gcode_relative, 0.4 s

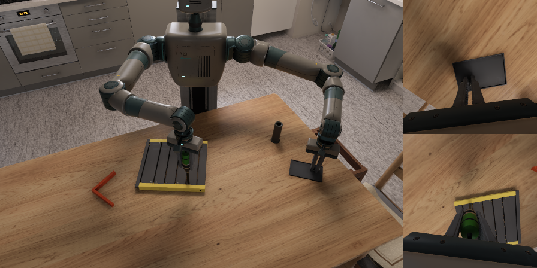R 666 -12 159, -1 0 -100, -34 -94 0, 37. L 558 567 15, 0 0 -100, -31 -95 0, 9. Base. Camera 1431 92 1114, -70 -4 -71, -4 100 -2

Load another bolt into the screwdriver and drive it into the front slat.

T1 G91 G1 X0.0 Y0.0 Z0.0 A0.0 B0.0 C0.0 S26.7
T2 G91 G1 X0.0 Y0.0 Z0.0 A0.0 B0.0 C0.0 S0.3
